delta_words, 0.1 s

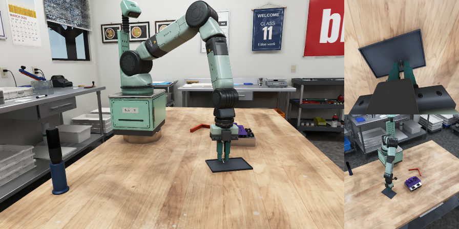R 185 348 802, 0 100 0, -100 0 -2, 15. Camera 372, 0 22 98, 100 2 0

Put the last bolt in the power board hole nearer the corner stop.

R down 6
